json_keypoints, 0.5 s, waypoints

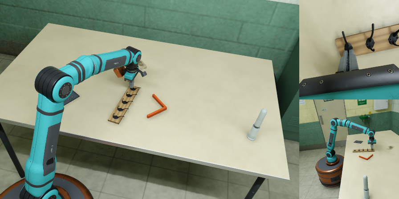R 813 42 39, 0 0 -100, -96 -28 0, 4. Base. Camera -185 -755 1199, 59 39 -71, 59 -80 5
{"arm": {"points": [813.0, 42.0, 159.5, 824.3, 45.7, 39.5, 801.6, 39.0, 39.5]}, "base": [0.0, 0.0, 0.000]}

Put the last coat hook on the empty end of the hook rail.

{"arm": {"points": [811.8, 42.0, 160.1, 827.4, 46.9, 40.1, 797.0, 38.1, 40.0]}}
